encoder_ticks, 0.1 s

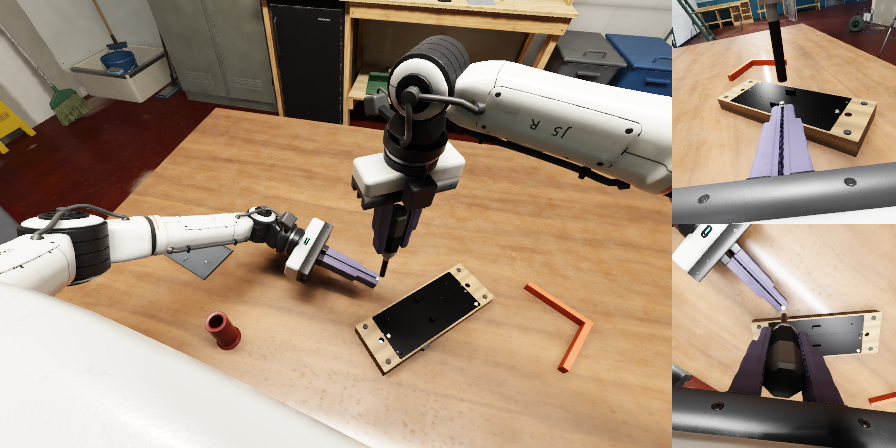R joints 92 2 -90 80 -89 90 39, 441 59 226, 1 0 -100, 64 -76 0, 30. L joints 42 43 -76 69 -24 58 -118, 447 79 77, 1 -97 -23, -100 -1 -1, 2. Torso joints 409. Base. Head 23 50. Camera 141 30 613, 59 25 -77, 39 -92 0
3091,2068,1026,2963,1038,3077,2487,30,2522,2538,1185,2837,1770,2703,709,2,409,0,0,2048,2307,2618

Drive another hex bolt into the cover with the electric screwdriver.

3091,2067,1027,2961,1038,3077,2487,20,2520,2536,1184,2836,1770,2702,709,0,409,0,0,2048,2306,2618
